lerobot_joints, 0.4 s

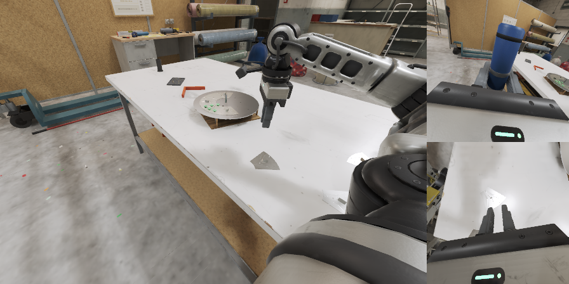R joints 72 91 -57 109 -85 105 -26, 335 -449 140, 0 0 -100, 71 -70 0, 18. L joints 117 76 -119 133 -5 -36 -80, 506 213 267, 94 -34 0, -34 -94 1, 34. Torso joints 272. Base. Head -40 38. Camera 105 -55 398, 60 -51 -62, -64 -77 0
{"right_j1.pos": 72.5, "right_j2.pos": 90.6, "right_j3.pos": -56.6, "right_j4.pos": 108.8, "right_j5.pos": -84.9, "right_j6.pos": 104.9, "right_j7.pos": -26.3, "right_grip.pos": 16, "left_j1.pos": 117.2, "left_j2.pos": 76.4, "left_j3.pos": -118.6, "left_j4.pos": 133.3, "left_j5.pos": -5.0, "left_j6.pos": -35.7, "left_j7.pos": -80.0, "left_grip.pos": 31, "t1.pos": 271.8, "forward.pos": 0.0, "left.pos": 0.0, "turn_left.pos": 0.0, "pan.pos": -40.1, "tilt.pos": 38.1}

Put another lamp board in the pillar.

{"right_j1.pos": 72.5, "right_j2.pos": 90.3, "right_j3.pos": -56.6, "right_j4.pos": 108.7, "right_j5.pos": -84.9, "right_j6.pos": 105.0, "right_j7.pos": -26.2, "right_grip.pos": 16, "left_j1.pos": 117.2, "left_j2.pos": 76.3, "left_j3.pos": -118.6, "left_j4.pos": 133.2, "left_j5.pos": -4.9, "left_j6.pos": -35.6, "left_j7.pos": -80.0, "left_grip.pos": 0, "t1.pos": 272.0, "forward.pos": -44.6, "left.pos": 0.0, "turn_left.pos": 0.0, "pan.pos": -40.0, "tilt.pos": 38.1}
